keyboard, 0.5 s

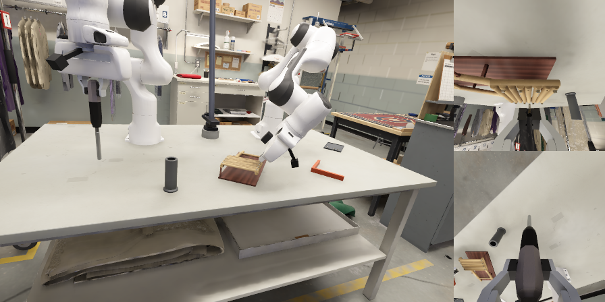R -329 98 640, 0 100 0, -96 0 29, 27. L 162 306 831, -56 81 17, -28 1 -96, 6. Camera 406, 3 33 94, 100 -10 0

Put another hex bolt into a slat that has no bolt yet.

R> x27 L> d1 f14 w1 x2
